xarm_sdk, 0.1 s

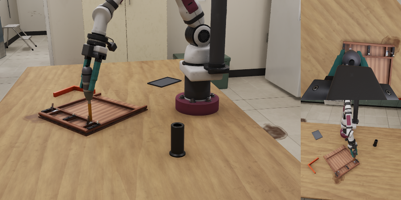R 415 126 915, 28 23 -93, 65 -76 1, 35. Camera 360 1285 1254, -13 -94 -33, -99 14 -2
arm.set_servo_cartesian([414.9, 125.8, 914.8, 179.6, -21.0, 40.5])
arm.set_gripper_position(374)

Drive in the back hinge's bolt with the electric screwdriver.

arm.set_servo_cartesian([415.2, 123.9, 914.8, 179.7, -20.8, 40.5])
arm.set_gripper_position(6)
